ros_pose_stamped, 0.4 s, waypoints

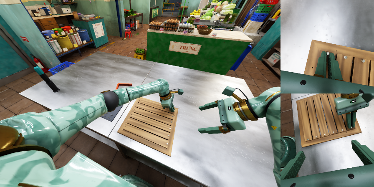R 461 -137 192, 1 59 -81, 100 -3 -1, 110. L 577 -25 41, 3 -51 -86, -100 0 -4, 6. Base. Head 23 46. Camera 162 32 562, 64 27 -72, 39 -92 0
right_pose: {position: {x: 0.4607, y: -0.1365, z: 0.1922}, orientation: {x: -0.683, y: -0.662, z: -0.219, w: 0.217}}
right_gripper: {position: 0.1097}
left_pose: {position: {x: 0.5770, y: -0.0251, z: 0.0413}, orientation: {x: 0.678, y: -0.686, z: 0.199, w: 0.172}}
left_gripper: {position: 0.0062}
base: {forward: 0.0000, left: 0.0000, turn_left: 0.000}
head: {pan: 0.404, tilt: 0.796}

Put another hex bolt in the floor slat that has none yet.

right_pose: {position: {x: 0.4606, y: -0.1365, z: 0.1922}, orientation: {x: -0.683, y: -0.662, z: -0.219, w: 0.217}}
left_pose: {position: {x: 0.5775, y: -0.0252, z: 0.0417}, orientation: {x: 0.678, y: -0.686, z: 0.199, w: 0.172}}
left_gripper: {position: 0.0212}
base: {forward: 0.0000, left: -0.0001, turn_left: 0.000}
head: {pan: 0.406, tilt: 0.795}
